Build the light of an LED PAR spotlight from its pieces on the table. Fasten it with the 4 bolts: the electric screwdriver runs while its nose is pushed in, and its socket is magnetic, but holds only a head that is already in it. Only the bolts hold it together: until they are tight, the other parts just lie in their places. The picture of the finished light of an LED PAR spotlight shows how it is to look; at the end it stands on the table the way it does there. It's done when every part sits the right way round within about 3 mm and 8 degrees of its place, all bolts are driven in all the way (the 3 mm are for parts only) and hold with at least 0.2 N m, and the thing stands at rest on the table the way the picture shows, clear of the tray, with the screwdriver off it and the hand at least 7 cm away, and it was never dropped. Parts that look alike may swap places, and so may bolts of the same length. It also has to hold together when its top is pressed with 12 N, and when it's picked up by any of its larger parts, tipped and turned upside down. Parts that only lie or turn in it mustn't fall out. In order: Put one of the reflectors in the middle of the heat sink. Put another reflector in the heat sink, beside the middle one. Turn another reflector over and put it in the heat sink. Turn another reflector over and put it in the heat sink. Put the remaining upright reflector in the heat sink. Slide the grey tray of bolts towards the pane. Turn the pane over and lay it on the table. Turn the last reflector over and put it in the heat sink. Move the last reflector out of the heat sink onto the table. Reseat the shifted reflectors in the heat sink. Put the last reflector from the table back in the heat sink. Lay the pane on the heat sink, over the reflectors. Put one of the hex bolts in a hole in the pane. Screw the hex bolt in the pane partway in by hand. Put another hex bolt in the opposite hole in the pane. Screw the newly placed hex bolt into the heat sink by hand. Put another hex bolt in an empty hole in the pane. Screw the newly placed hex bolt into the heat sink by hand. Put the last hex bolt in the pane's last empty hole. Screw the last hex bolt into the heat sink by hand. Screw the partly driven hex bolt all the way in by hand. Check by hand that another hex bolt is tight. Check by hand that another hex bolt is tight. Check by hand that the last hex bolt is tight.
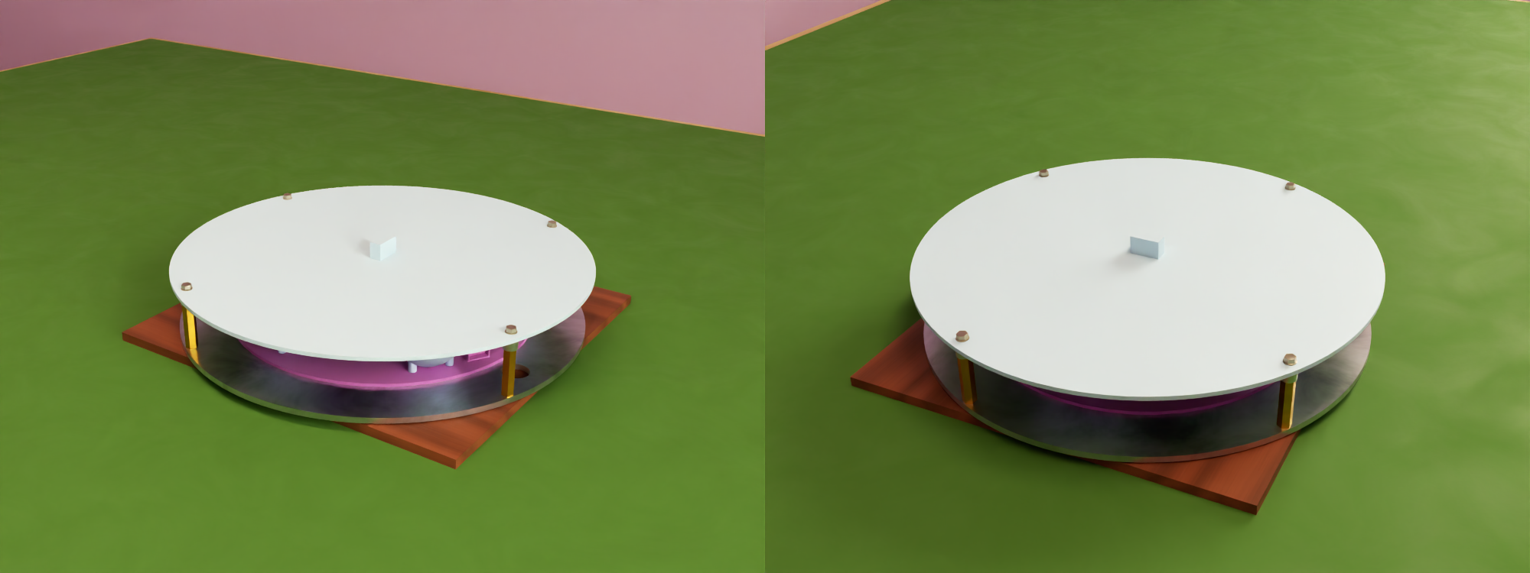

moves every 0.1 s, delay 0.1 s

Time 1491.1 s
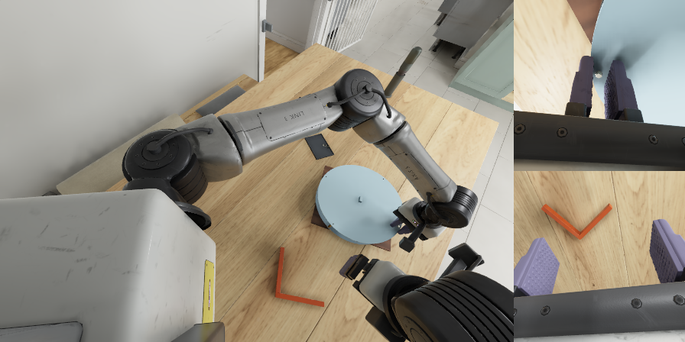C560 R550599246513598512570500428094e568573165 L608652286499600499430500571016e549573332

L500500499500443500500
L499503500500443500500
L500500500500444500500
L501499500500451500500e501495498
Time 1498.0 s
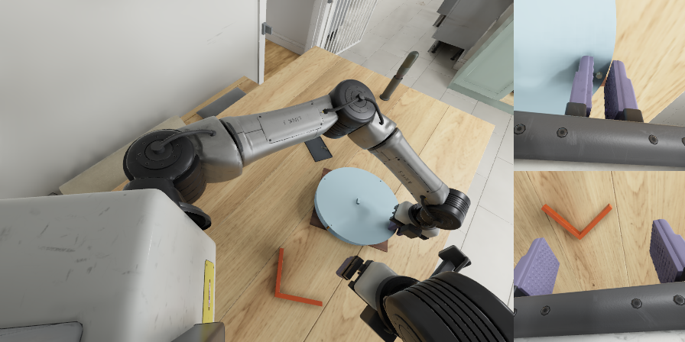C560 R550601246513598512570500428094e568574165 L609654287500600502590501457015e549577333

L500499499500444500500
L500500500500444500500
L500500500500444500500e501497499
L500500500500444500500
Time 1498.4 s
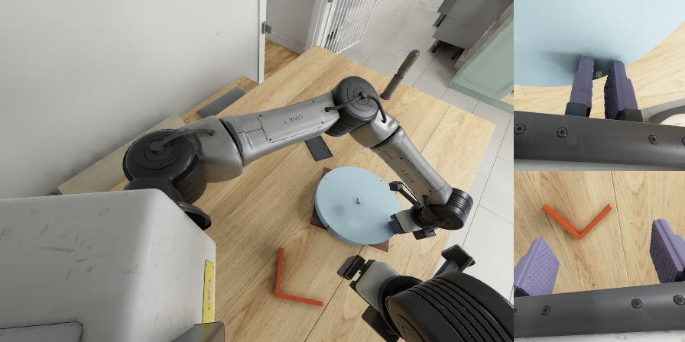C560 R550601246513598512570500428094e568574165 L608654287499600502593501536015e549576333

L500500500500444500500
L499500500500444500500
L500500500500444500500
L500500500500444500500
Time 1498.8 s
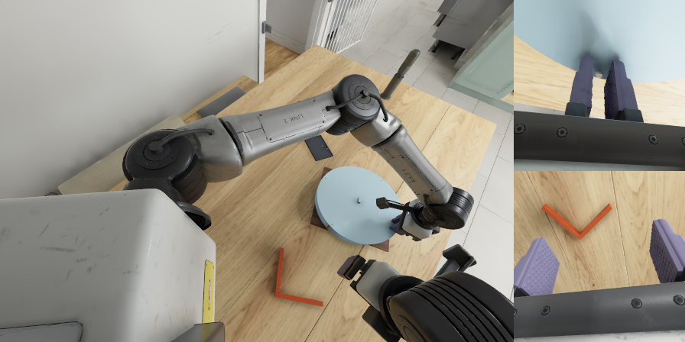C560 R550600246513598512570500428094e568574165 L608653287498600501540500592015e549575332

L500500500500443500500e501496499
L500500500500444500500
L500499500500444500500
L500500500500444500500
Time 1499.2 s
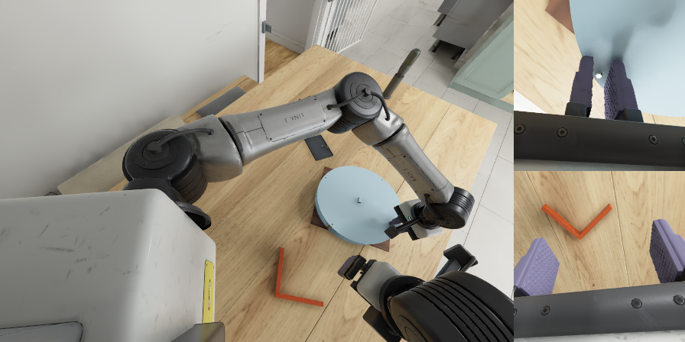C560 R550599246513598512570500428094e568573165 L608653287498600499461500592015e549573332

L500500500500444500500
L500500500500444500500
L500500499500443500500
L500500500500444500500e501496497
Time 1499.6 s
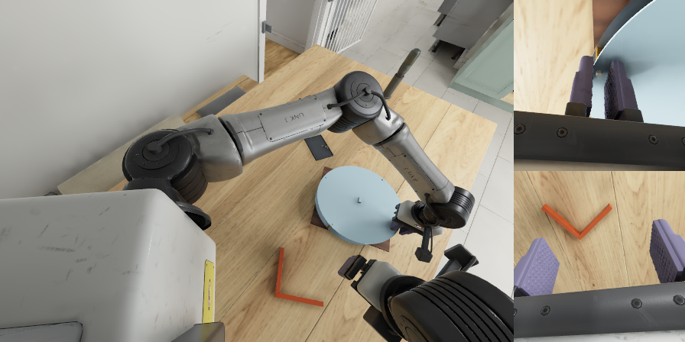C560 R550599246513598512570500428094e568573165 L608653286499600499407500536015e549573332

L500500500500445500500
L500500500500462500500
L500502500500483500500
hold
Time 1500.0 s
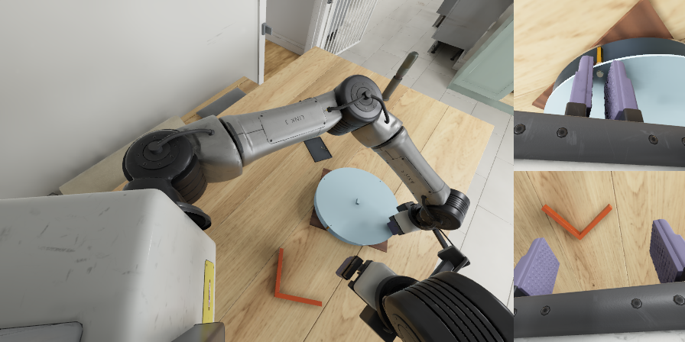C560 R550602246513598512570500428094e568575165 L608656286500600499404500473015e550575332

L501499501500500500500
hold
hold
hold
